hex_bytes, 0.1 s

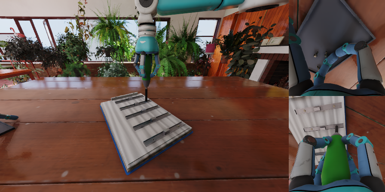R 9 83 381, 0 100 1, 93 1 -36, 26, tips 0 -20 122, 20 0 122, 0 19 122, -21 0 122. L -496 224 188, 0 100 0, 92 0 -39, 0, tips 0 7 110, 95 0 110, 0 -6 110, -96 0 109. Base. Head -24 25. Camera 225, 0 42 91, 100 0 0

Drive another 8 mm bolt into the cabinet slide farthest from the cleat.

800800800800800800E88800800800800800800800800800800800800800800800800800800FEF8007F17FD80080080080080E7FD800800800800800800800800
